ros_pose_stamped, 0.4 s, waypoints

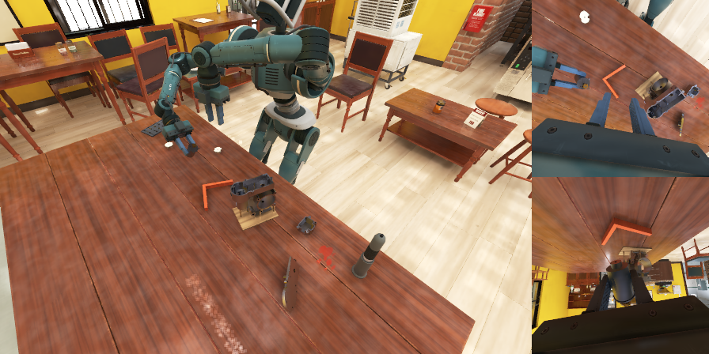R 519 5 168, 0 83 -55, -98 -10 -15, 34. L 445 117 331, 0 1 -100, -29 96 0, 34. Base. Camera 806 777 766, -48 -53 -70, -74 67 1
right_pose: {position: {x: 0.5188, y: 0.0047, z: 0.1682}, orientation: {x: -0.676, y: 0.566, z: 0.303, w: 0.363}}
right_gripper: {position: 0.0343}
left_pose: {position: {x: 0.4449, y: 0.1173, z: 0.3313}, orientation: {x: -0.146, y: 0.989, z: 0.003, w: 0.002}}
left_gripper: {position: 0.0337}
base: {forward: 0.0000, left: 0.0000, turn_left: 0.000}

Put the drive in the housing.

right_pose: {position: {x: 0.4621, y: 0.0487, z: 0.2217}, orientation: {x: -0.575, y: 0.494, z: 0.478, w: 0.444}}
right_gripper: {position: 0.0243}
left_pose: {position: {x: 0.4424, y: 0.0710, z: 0.3307}, orientation: {x: -0.175, y: 0.985, z: -0.001, w: -0.001}}
